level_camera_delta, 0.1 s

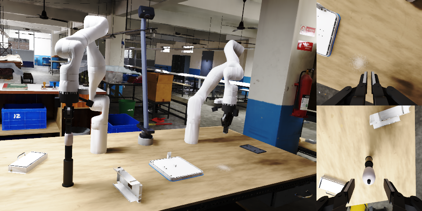R -342 296 1009, 1 100 -1, 31 -1 -95, 64. L 409 350 1389, 0 100 0, 60 0 80, 8. Camera 551, 1 18 98, 100 -8 0

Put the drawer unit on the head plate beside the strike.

R492468504501507500496 L500500500500500500501
